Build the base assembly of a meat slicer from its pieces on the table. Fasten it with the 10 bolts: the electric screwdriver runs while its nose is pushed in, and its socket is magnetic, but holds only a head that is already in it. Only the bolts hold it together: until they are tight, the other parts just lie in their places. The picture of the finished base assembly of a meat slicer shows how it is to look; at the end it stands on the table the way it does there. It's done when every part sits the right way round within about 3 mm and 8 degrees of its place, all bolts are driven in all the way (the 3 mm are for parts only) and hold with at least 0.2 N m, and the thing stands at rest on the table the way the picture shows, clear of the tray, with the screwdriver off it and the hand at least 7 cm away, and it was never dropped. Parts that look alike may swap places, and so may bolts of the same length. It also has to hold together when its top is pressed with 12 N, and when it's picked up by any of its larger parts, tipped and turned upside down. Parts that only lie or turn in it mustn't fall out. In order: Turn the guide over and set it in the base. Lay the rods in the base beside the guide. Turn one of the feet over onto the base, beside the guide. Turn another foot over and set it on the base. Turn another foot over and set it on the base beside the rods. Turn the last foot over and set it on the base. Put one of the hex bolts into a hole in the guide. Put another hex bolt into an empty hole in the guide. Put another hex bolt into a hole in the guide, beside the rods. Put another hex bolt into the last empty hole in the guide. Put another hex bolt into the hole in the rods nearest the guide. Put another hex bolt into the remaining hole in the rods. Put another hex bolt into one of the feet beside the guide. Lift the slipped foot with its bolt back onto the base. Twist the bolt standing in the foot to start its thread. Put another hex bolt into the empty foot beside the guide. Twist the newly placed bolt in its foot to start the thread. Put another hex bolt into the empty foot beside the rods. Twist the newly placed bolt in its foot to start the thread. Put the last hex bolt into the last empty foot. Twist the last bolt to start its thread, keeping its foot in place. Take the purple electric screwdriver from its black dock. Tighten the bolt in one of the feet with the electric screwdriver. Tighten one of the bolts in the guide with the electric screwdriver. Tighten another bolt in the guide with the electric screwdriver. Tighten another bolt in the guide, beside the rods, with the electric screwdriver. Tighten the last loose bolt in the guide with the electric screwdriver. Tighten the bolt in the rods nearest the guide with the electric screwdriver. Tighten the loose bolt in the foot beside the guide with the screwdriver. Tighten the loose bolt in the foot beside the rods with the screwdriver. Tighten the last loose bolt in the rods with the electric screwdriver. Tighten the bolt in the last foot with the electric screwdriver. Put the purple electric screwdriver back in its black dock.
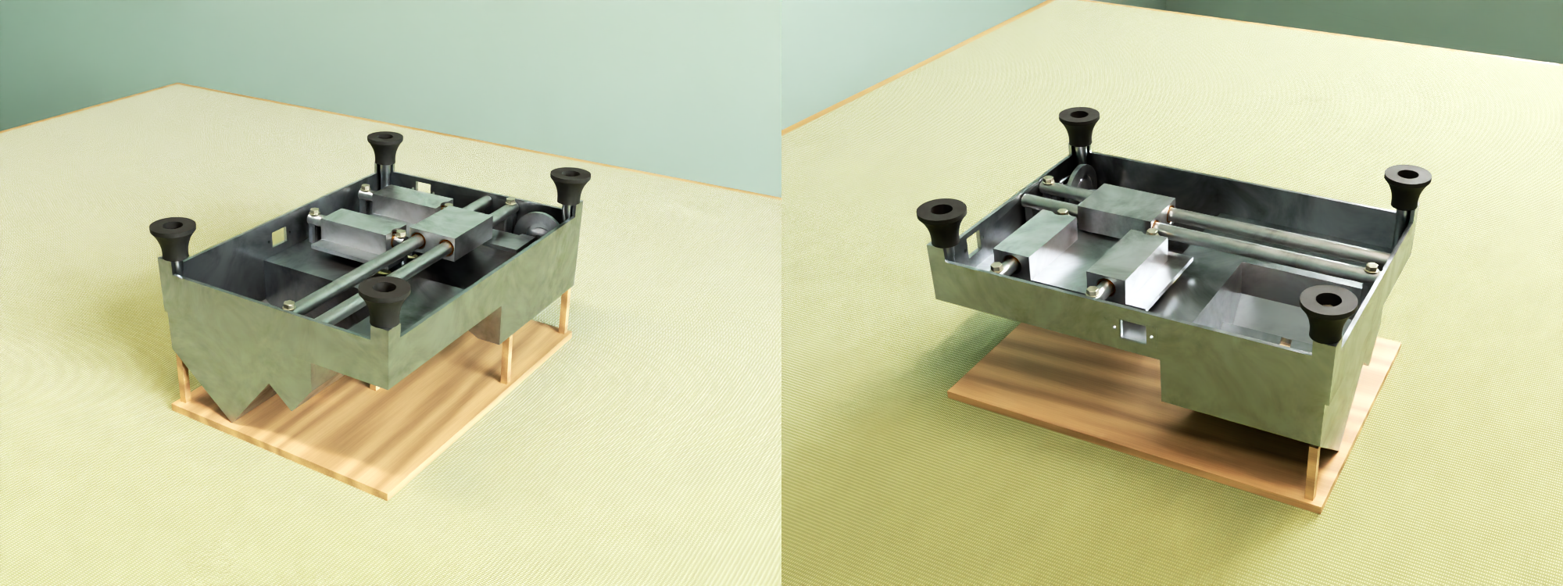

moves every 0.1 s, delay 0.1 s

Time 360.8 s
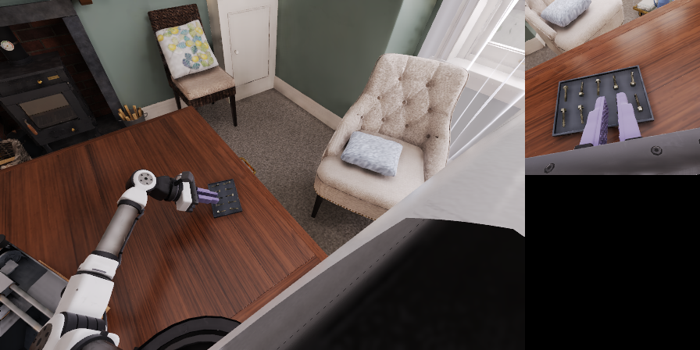C548 R464663371577558525530500405013e419628265 E465548

hold
hold
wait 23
R501501501
R503502502
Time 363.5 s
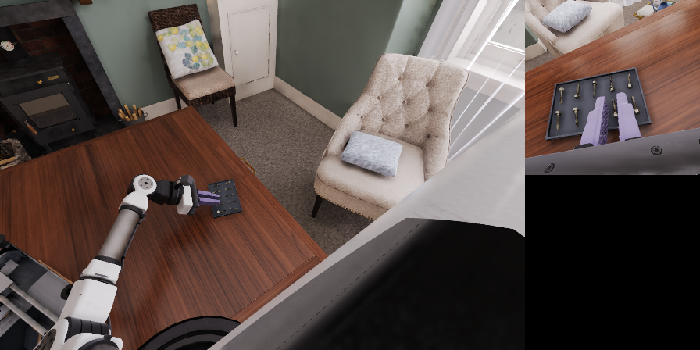C548 R464663371578558525530500405013e420629265 E465548

R507503503
R512505504
R516507505500501500500
R516507505
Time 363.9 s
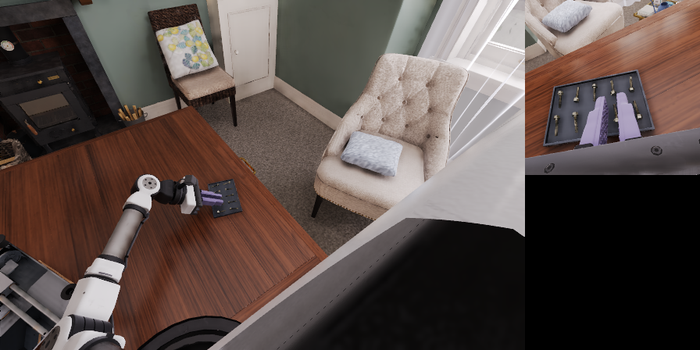C548 R468665372578558525530500405013e421630267 E465548

R513507504
R509506502
R506505501
R504504501
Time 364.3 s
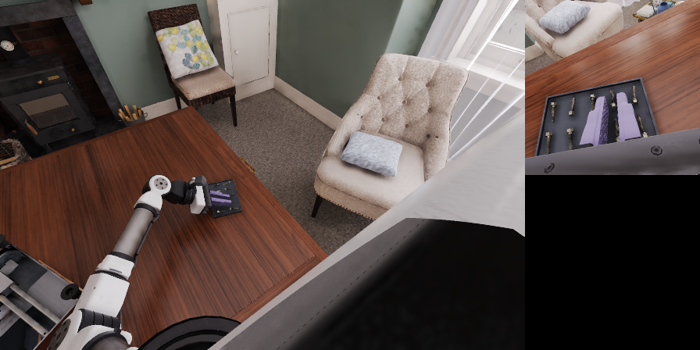C548 R473668374578558524530500404013e422631269 E465548

R502503501
hold
R500501500
R500501500500500500487
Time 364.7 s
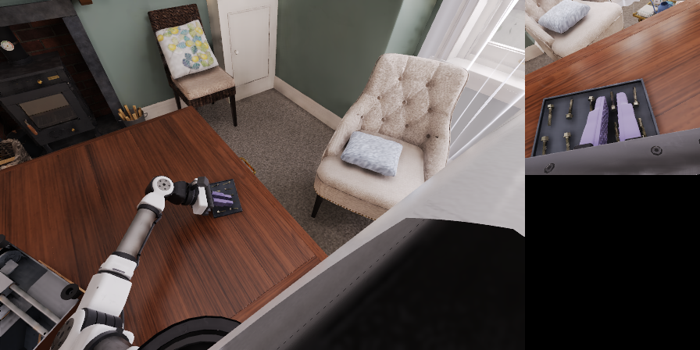C548 R474669374578558524530500404013e423631269 E465548

hold
hold
hold
hold
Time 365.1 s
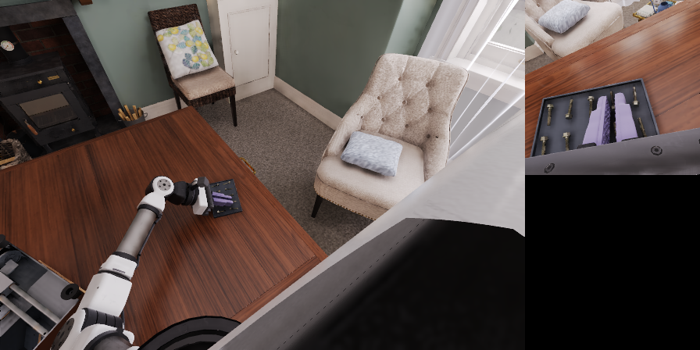C548 R474669374578558524530500404008e423631269 E465548

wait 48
E510500
E535500
E568500
E601500
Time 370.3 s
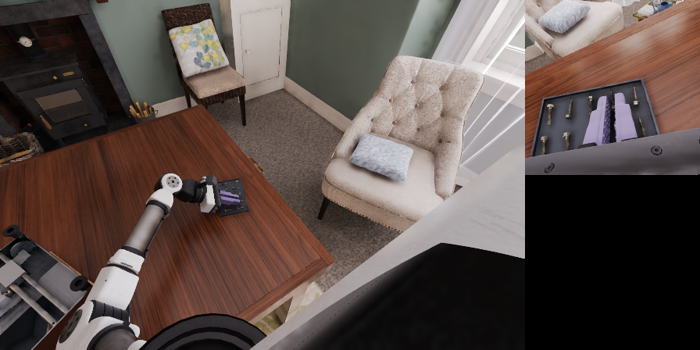C548 R491669376580558515518500402008e428631278 E472548

E621500
E626500
E613500
E585500
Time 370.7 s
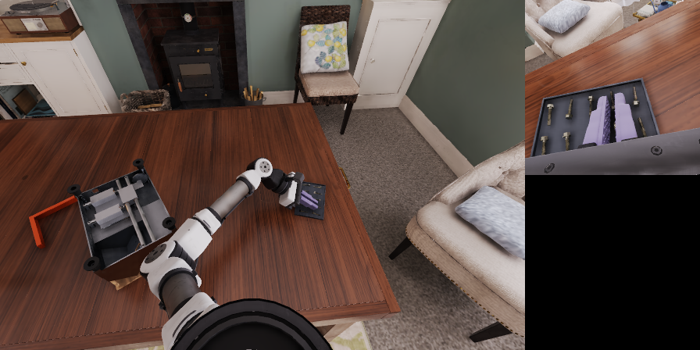C548 R563669363577558474468500405008e460631308 E501548

hold
hold
hold
hold
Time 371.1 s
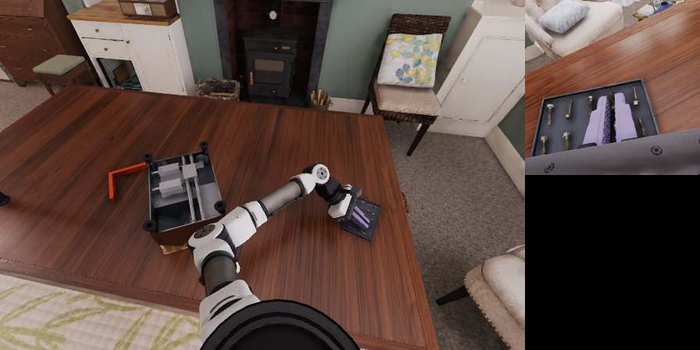C548 R584669351572558461452500412008e473631314 E511548

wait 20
R500499500
R500497500
R499494500
R493489502501501502500
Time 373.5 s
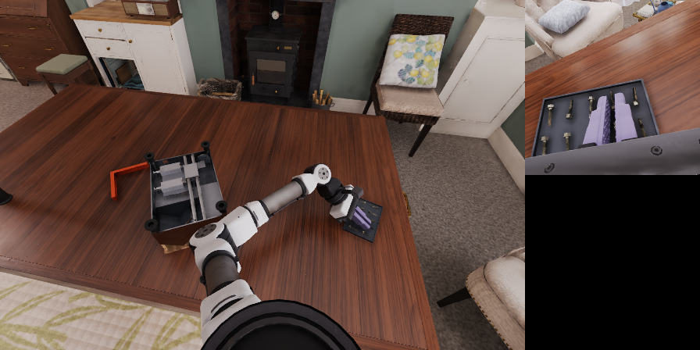C548 R584668351572558461452500412008e473631314 E511548

R486484504501502503500
R473482507502504505500
R461483510504505506500
R453483512505506507500
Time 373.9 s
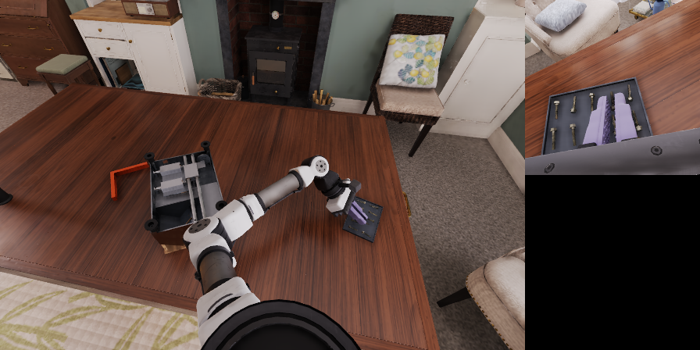C548 R573661354566564460448500415008e467624316 E511548

R451483511505507508500
R450482512505506509500
R450481513505506508500
R449481514506507508500
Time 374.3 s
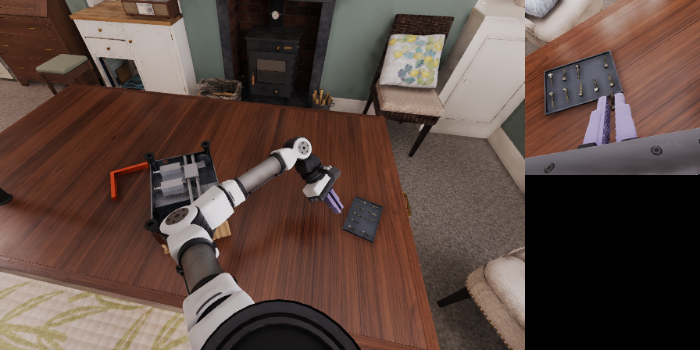C548 R555654358555573460442500419008e457614317 E511548

R448482515506507508500
R449482515506506508500
R450482514506506508500
R450482513506506508500
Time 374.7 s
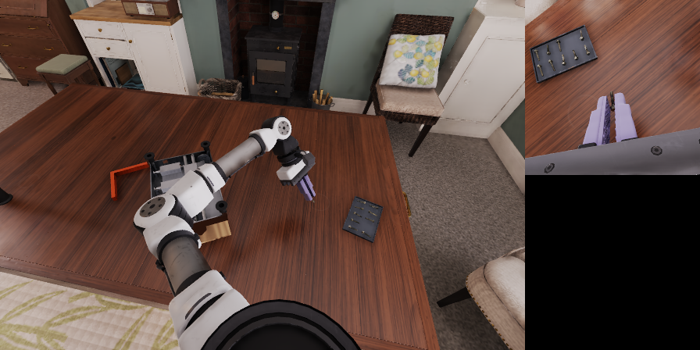C548 R533646364543582462434500425008e449603316 E511548

R450483513506506508500
R451484513507506507500
R451486513507507507500
R450490513507507507500
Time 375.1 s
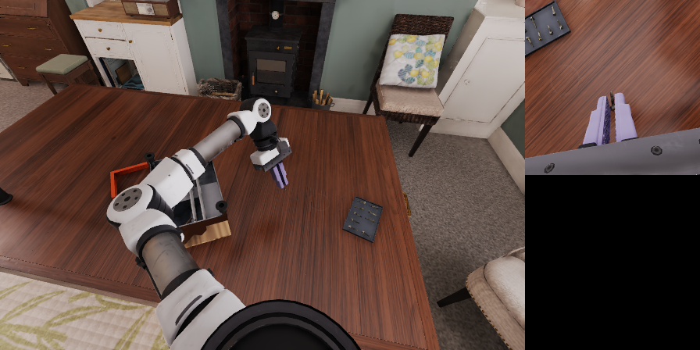C548 R512639369531590468428500431008e443594313 E511548

R450493514508507507500e486474491
R449495514508506507500
R448495514508506507500
R448497515508506507500
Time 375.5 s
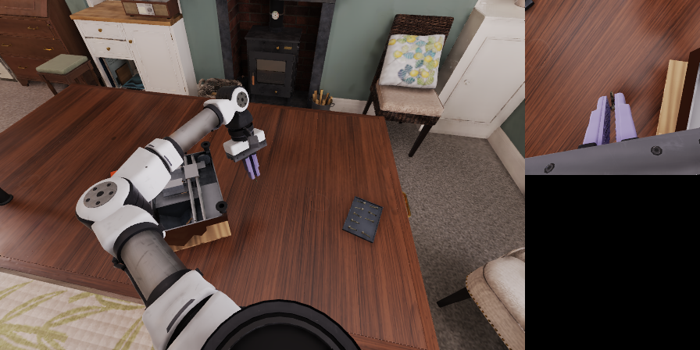C548 R490637375519595476421500438008e437586308 E511548

R447497517509507507500
R446498517509507507500
R446498517509506506500
R447498516509506506500
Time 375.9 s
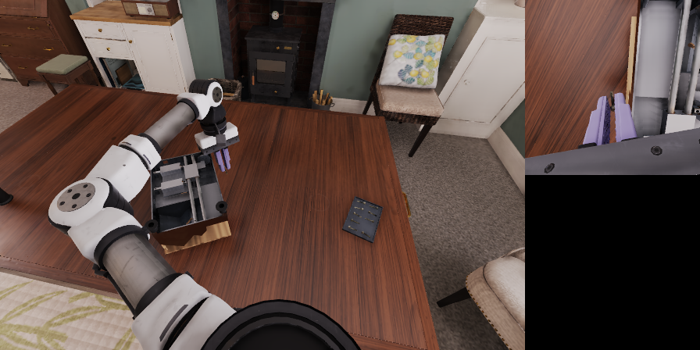C548 R464635383507599488415499447008e433581304 E511548

R447498517510506506500
R448498517510506506500
R451498516509506505500
R460501514507505504500
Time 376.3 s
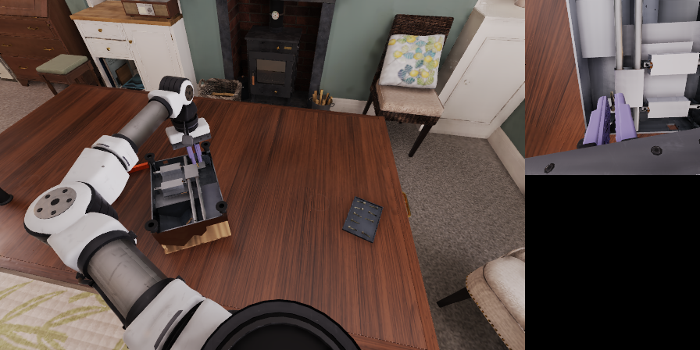C548 R445635389499600500411499454008e430579300 E511548

R470505510506504503500
R483507506
R493506502
R499504500
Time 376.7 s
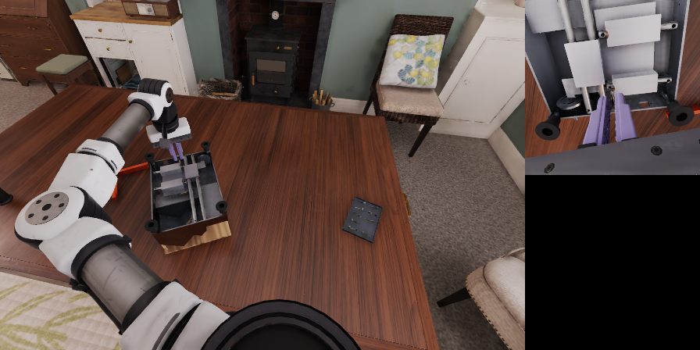C548 R433636392496600507409499458008e429580299 E511548

hold
hold
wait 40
R501501500
R502503499
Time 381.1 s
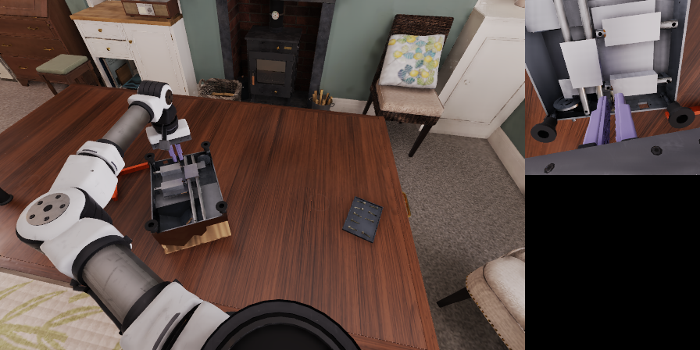C548 R433637392496600507409499458008e429580298 E511548

R503504499
R502505499501500500500
R502505499
R501504500
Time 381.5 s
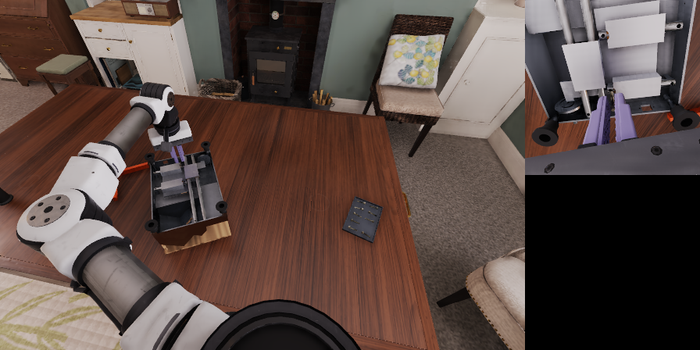C548 R434639392496600508409499458008e429581298 E511548

R501503501
R500502501502500501500
R500502501505500502500
R500502500507500503500
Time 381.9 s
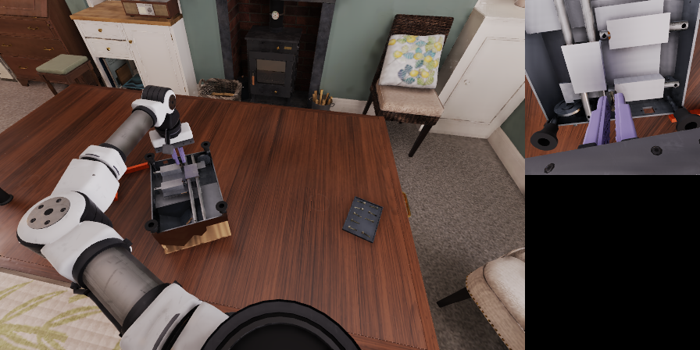C548 R434640392495599510409499458008e428582296 E511548

R500501500510501504500
R501501500512500505500
R501501499513500505500
R501502499512500505500
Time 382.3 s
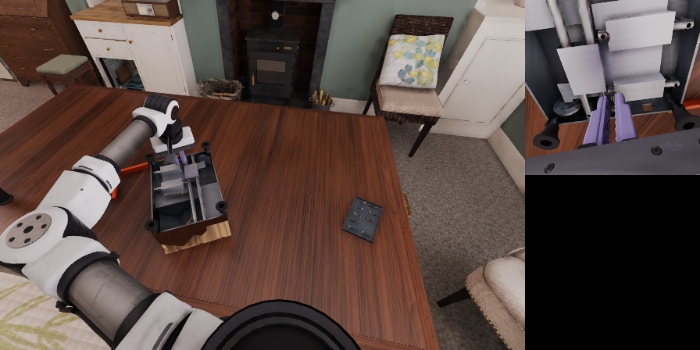C548 R435641392488596524409499458008e423583288 E511548

R501502499512500505500
R501501498512500505500
R501500498510500504500
R501501498505500503500
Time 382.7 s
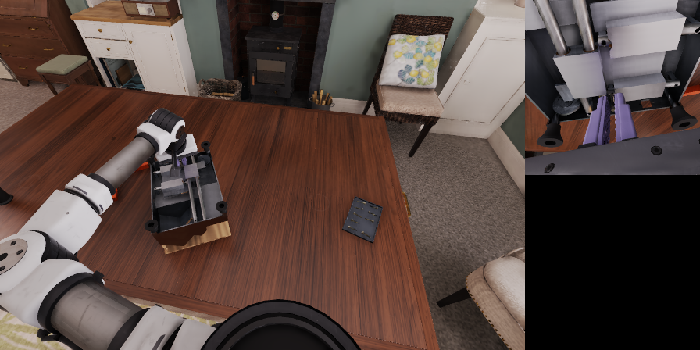C548 R435641391481589541409500458008e420585280 E511548

R501502499502500501500
hold
hold
hold
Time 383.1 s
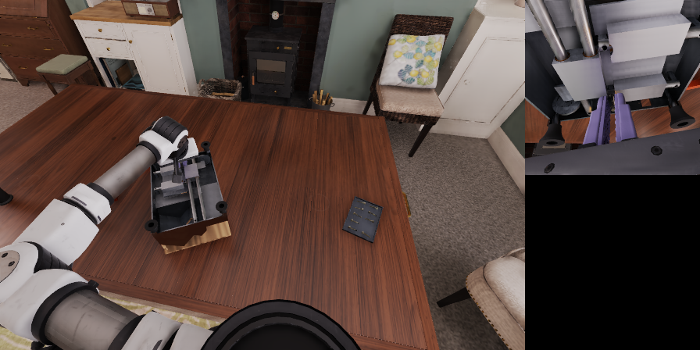C548 R435642390479587544409500458008e420586279 E511548

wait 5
R500500499500500500515
R500500499500500500504
hold
hold
R500499500
hold
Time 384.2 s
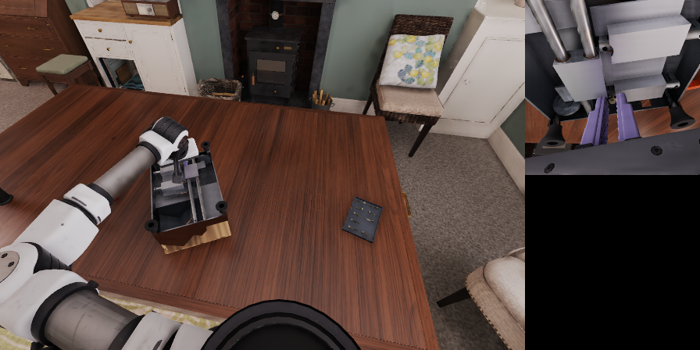C548 R435642390479588544409500458012e420586279 E511548

hold
hold
hold
hold
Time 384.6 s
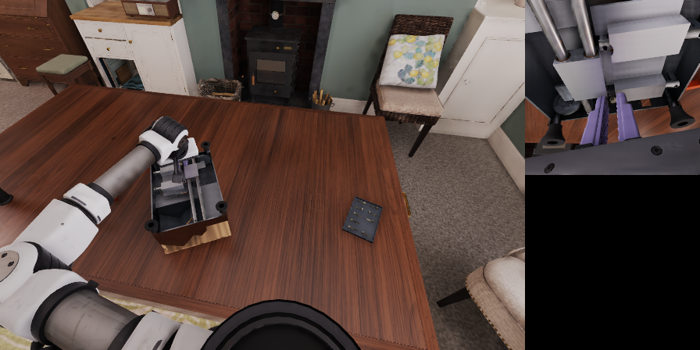C548 R435641390479588544409500458012e420586279 E511548

hold
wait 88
R500499500
R500496499
R503491498499500500500
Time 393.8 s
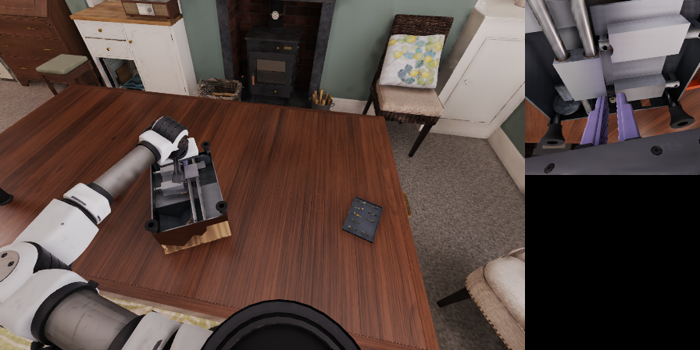C548 R435641390479588544409500458012e420585279 E511548

R506487496
R516489495496499498500e502495507
R528495494493497496500
R540501494490495495500
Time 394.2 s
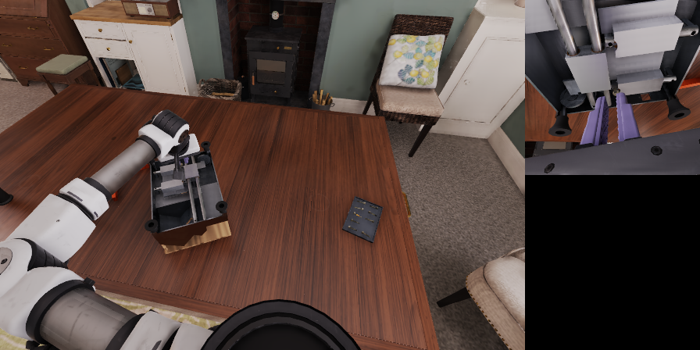C548 R440636389481590540410500457012e421583282 E511548

R547505493487494494500
R551507491486494493500
R553507491486494492500e517504531
R554508491487493492500
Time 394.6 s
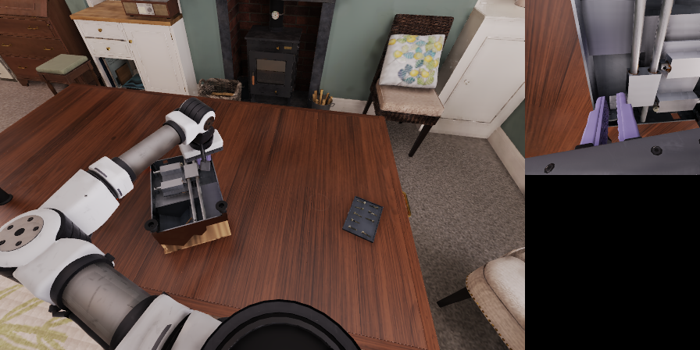C548 R461638385487597521414499449012e427582294 E511548

R554509491487493492500
R553508491487494491500
R552506492487494490500
R552505493488494490500
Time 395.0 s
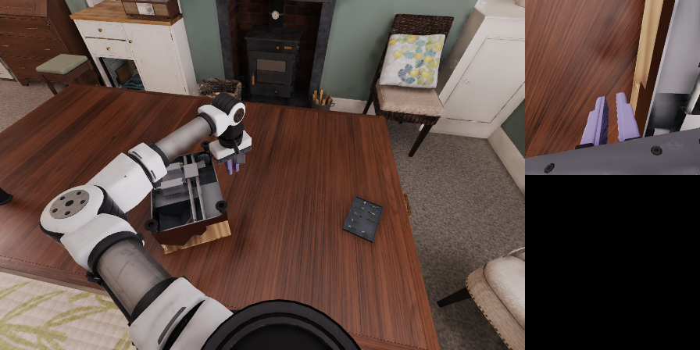C548 R484641382498600502419499441012e435585307 E511548

R553505492488494491500e523515523
R554507491488494490500
R554508492488494490500
R554511492489494490500
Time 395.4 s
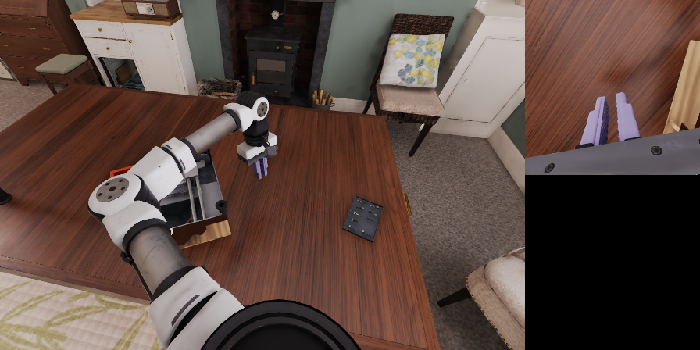C548 R506643378513598484425499434012e446591316 E511548

R554515492489494489500
R554517492490493489500
R554516492490493489500
R554514492490494489500
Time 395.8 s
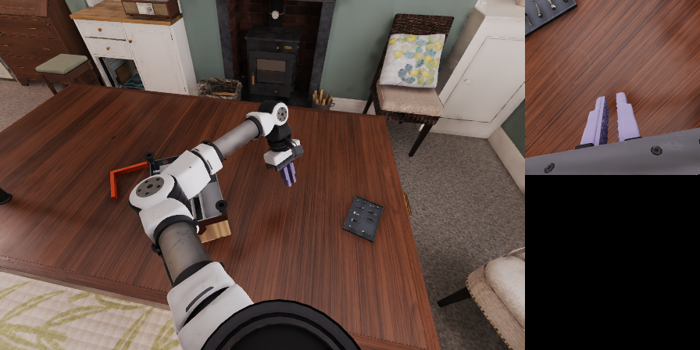C548 R530650375530591471431499427012e456600322 E511548

R554513493491494489500
R553513493491494488500
R552514492491494488500
R552514492491494488500
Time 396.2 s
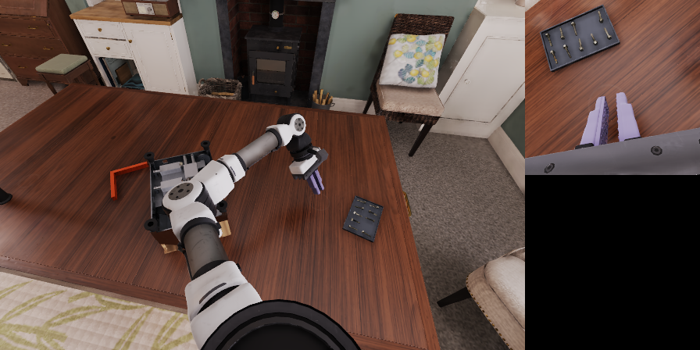C548 R552655372547580462438499422012e468610325 E511548

R553512493492493488500
R550512494493493488500
R546512495493494488500
R536510496494496491500
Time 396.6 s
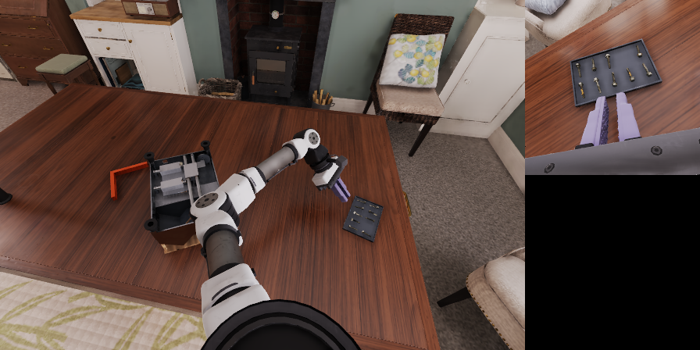C548 R577661369565563458446499416012e479619325 E511548

R523506498497497494500
R511502500499498497500
R504501500
hold
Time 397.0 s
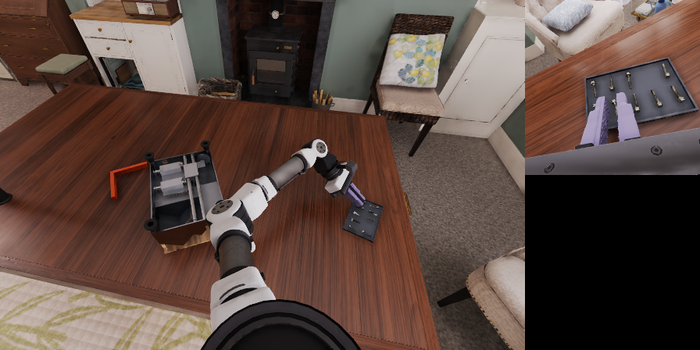C548 R583663369569558458448500414012e483622325 E511548

hold
hold
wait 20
R502501499
R504502497
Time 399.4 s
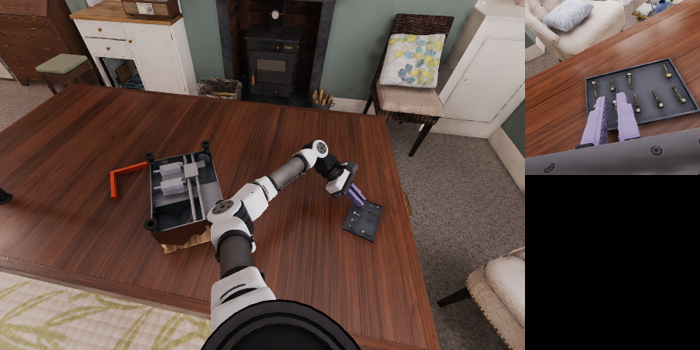C548 R583663368570558458448500414012e483622325 E511548

R508504495500501499500
R512505493
R513506492500501500500
R513506492
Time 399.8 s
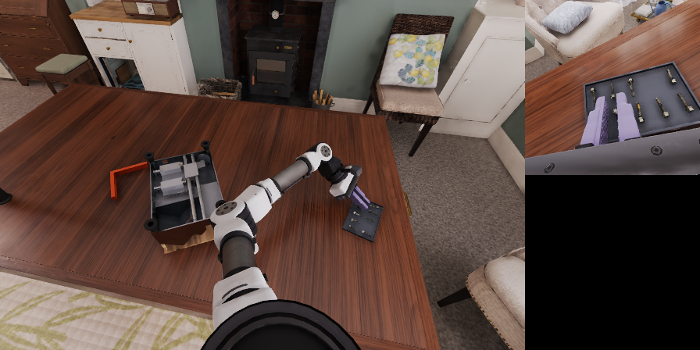C548 R588665366569558457447500415012e485623324 E511548

R510506494500501500500
R507505496
R504504498
R502503499
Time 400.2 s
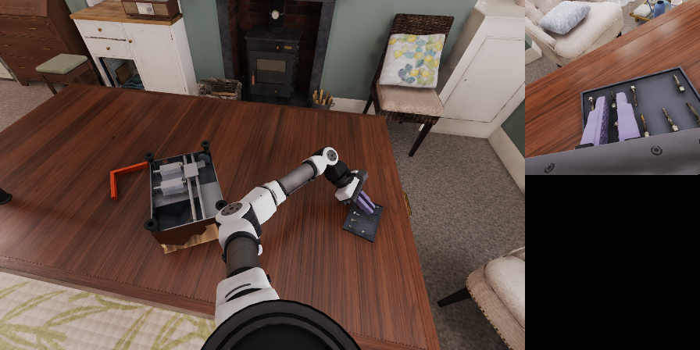C548 R591668364569558456446500416012e488624324 E511548

R501502499
R501502499
R501501500500500500488
hold
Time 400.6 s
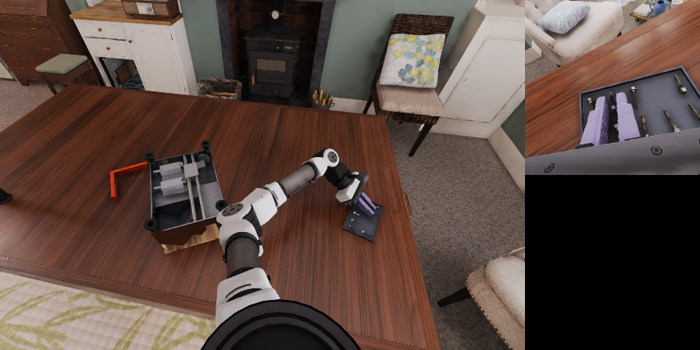C548 R591668363569558456446500416012e488625324 E511548

hold
hold
hold
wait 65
R500497500
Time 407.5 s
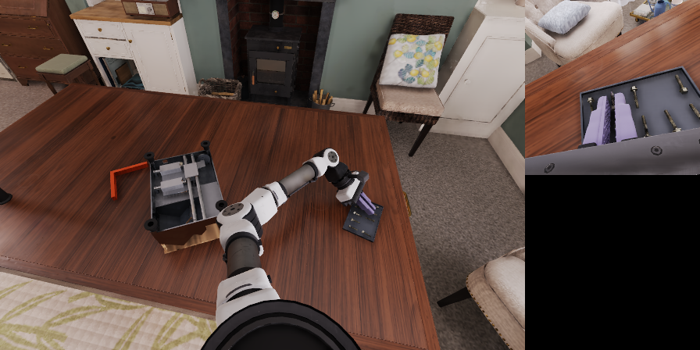C548 R591668363569558456446500416008e488625324 E511548

R498494501
R492489501501500501500
R483485501502501503500
R471483503503501504500
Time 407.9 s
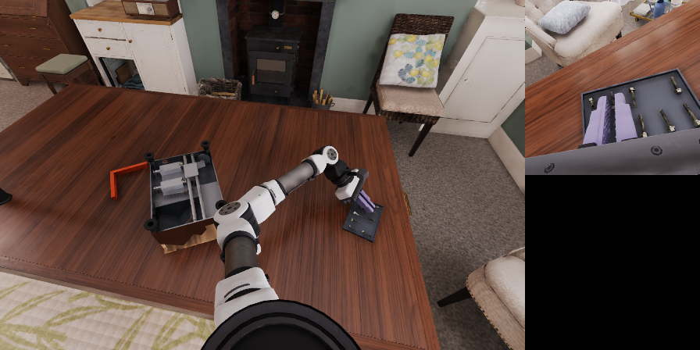C548 R586663364567561457446500416008e484623325 E511548

R460484505503501506500
R452485505504501507500
R449485505505502508500
R448484507505502508500
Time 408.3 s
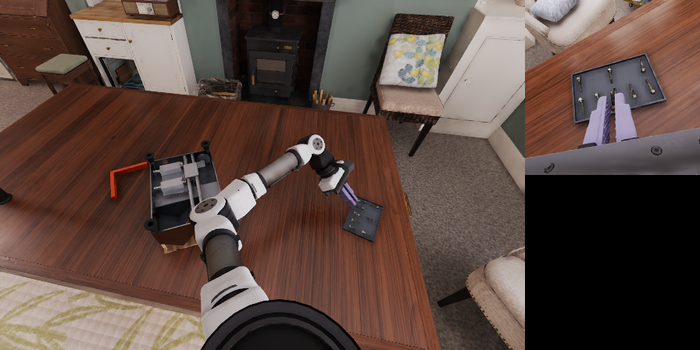C548 R569657366561569460445501416008e471617323 E511548

R448484508504502508500
R449484508504502507500
R449485507505502507500
R449484506505502508500e475484490
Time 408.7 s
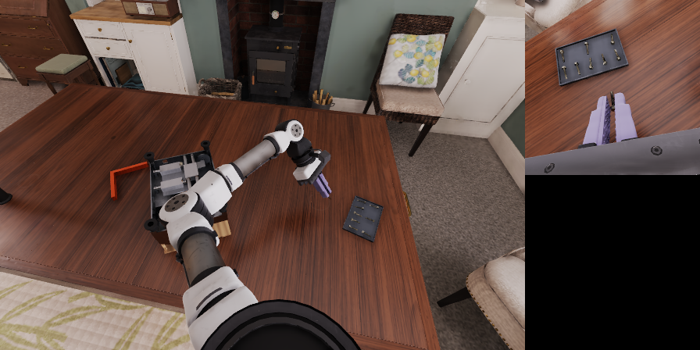C548 R547650369552577464443500418008e458609320 E511548

R450484506505501508500
R450483507505501508500
R449483506505502508500
R449484505505502507500
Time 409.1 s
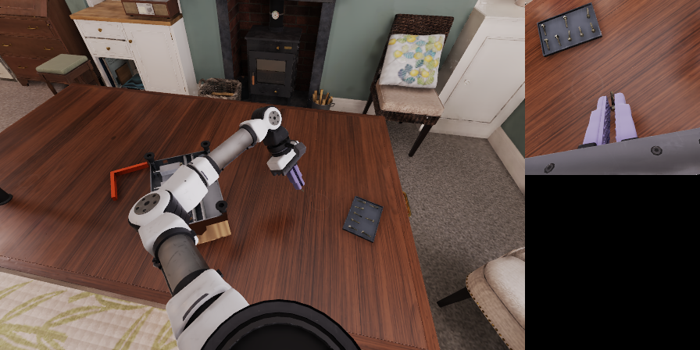C548 R525644371542586470442500419008e448602315 E511548

R450485505506502507500
R449486505506501508500
R447488505505501508500
R447492507505502507500
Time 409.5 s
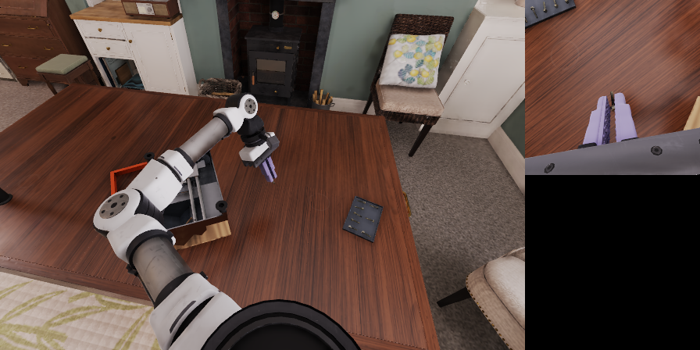C548 R503638373532592477440500420008e439594309 E511548

R447496508506502507500
R447498507506501508500
R447498507506501508500
R447498507506501508500
